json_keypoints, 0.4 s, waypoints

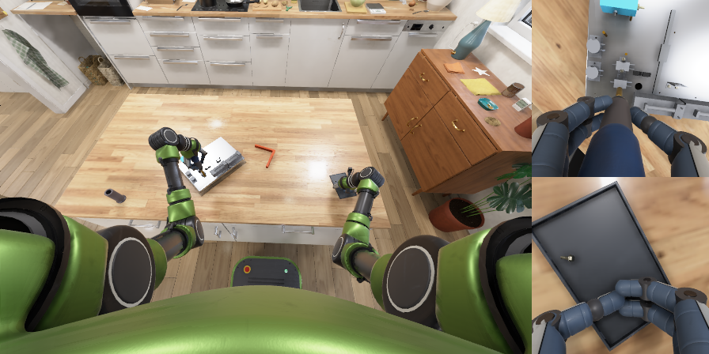R 539 -405 5, 19 -22 -96, -18 -97 19, 0, tips 0 -5 128, 12 4 129, -12 5 129. L 573 348 164, 0 3 -100, 75 -66 -3, 18, tips 0 17 144, 12 -17 146, -12 -20 146. Base. Camera 101 3 876, 50 2 -87, 4 -100 0
{"right": {"points": [515.7, -378.2, 119.3, 540.7, -395.4, 2.8, 537.0, -414.7, 6.5], "thumb": [0.0, -4.8, 127.8], "index": [11.5, 4.1, 129.5], "middle": [-11.5, 4.5, 129.4]}, "left": {"points": [573.2, 343.9, 283.5, 587.1, 335.3, 163.1, 558.4, 360.6, 164.0], "thumb": [0.0, 16.8, 144.4], "index": [11.5, -17.3, 145.9], "middle": [-11.5, -19.8, 146.2]}, "base": [0.0, 0.0, 0.000]}

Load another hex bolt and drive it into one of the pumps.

{"right": {"points": [514.1, -379.0, 139.3, 539.2, -396.2, 22.8, 535.6, -415.5, 26.6], "thumb": [0.0, -2.4, 126.0], "index": [11.5, 2.3, 128.6], "middle": [-11.5, 1.7, 128.2]}, "left": {"points": [573.2, 343.4, 277.0, 581.3, 339.8, 156.8, 564.0, 355.1, 157.4], "thumb": [0.0, -11.2, 129.5], "index": [11.5, 3.8, 136.9], "middle": [-11.5, 7.3, 134.1]}, "base": [0.1, 0.0, 0.000]}
